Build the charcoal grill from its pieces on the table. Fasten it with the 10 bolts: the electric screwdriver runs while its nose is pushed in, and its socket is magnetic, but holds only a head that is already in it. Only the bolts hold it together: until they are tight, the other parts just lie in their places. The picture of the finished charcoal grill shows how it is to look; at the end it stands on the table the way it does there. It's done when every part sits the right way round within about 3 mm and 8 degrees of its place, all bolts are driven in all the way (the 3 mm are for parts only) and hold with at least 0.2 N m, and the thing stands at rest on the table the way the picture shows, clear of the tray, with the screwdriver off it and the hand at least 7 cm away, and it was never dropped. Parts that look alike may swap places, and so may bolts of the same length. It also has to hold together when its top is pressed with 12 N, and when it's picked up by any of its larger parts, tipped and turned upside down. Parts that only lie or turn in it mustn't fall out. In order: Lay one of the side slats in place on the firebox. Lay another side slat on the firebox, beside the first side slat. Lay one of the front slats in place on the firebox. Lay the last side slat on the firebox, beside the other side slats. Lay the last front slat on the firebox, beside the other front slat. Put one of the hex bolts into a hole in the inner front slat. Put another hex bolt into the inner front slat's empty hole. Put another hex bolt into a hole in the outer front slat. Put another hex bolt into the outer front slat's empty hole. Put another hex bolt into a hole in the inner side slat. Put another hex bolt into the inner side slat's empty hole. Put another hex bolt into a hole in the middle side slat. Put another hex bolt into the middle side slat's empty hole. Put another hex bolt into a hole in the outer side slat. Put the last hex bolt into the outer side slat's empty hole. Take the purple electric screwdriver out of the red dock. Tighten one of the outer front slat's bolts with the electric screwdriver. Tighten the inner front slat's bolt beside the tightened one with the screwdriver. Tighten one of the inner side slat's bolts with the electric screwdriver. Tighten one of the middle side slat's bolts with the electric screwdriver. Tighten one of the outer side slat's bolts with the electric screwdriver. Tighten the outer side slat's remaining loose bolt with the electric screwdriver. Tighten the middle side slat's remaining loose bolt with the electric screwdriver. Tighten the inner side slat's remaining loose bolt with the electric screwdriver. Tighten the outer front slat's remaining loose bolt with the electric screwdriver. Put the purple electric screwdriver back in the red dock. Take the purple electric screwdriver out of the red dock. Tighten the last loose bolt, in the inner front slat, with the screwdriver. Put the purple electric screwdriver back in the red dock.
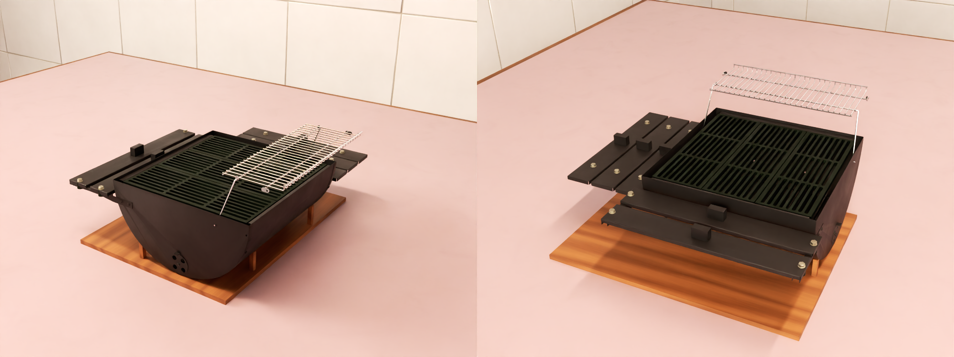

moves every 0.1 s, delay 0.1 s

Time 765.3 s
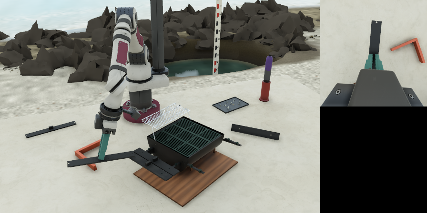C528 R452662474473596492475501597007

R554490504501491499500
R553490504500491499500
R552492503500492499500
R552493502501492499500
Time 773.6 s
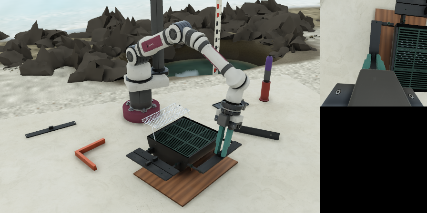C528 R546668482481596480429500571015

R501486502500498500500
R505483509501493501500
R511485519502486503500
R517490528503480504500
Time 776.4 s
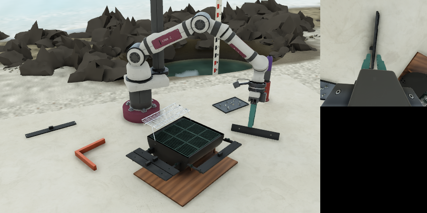C528 R588683549490597478459476412018

hold
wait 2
R500503500
R500508499
R500509498
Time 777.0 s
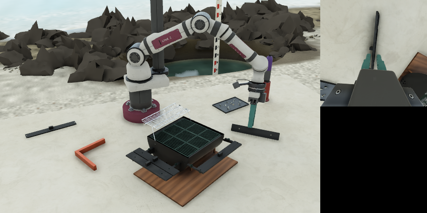C528 R588684549490597478459476412018

R500507498
R499505497
R498502496
R498499496502500499500
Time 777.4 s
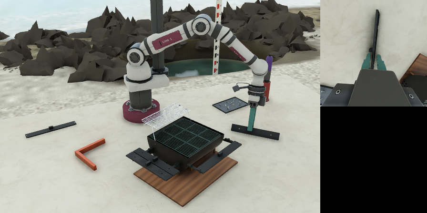C528 R588686548490597478459476412018

R499498496505500498500
R498499496507500497500
R498500496508500496500
R499500497509500496500
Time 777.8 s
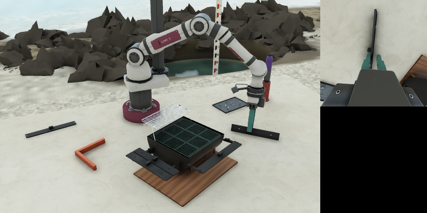C528 R587686546494599486458485410018

R499501497509500496500
R498502496508500496500
R498503496508500496500
R499503497508500496500
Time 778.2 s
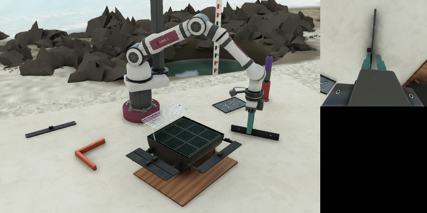C528 R586687545500600499458499409018

R498503498508500497500
R498502499509500497500
R499501499509500496500
R499502498506500497500
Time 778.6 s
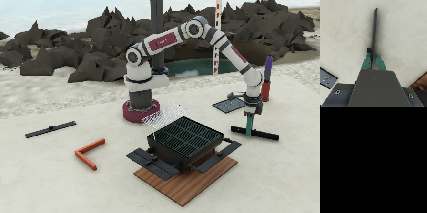C528 R586688544505599512458513410018

R499503496
R499502496501500499500
R499502497
R499502497
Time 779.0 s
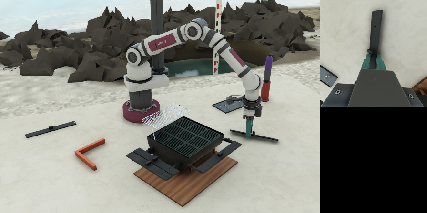C528 R585689543508598516459518411018

R499501497
R498500498
R498500498
R499499498
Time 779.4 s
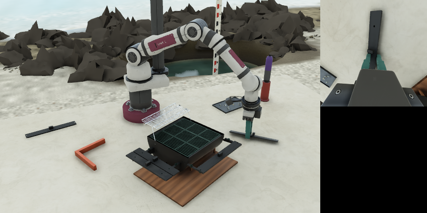C528 R585689541508598516459518411018

R499498498
R499498498
hold
hold
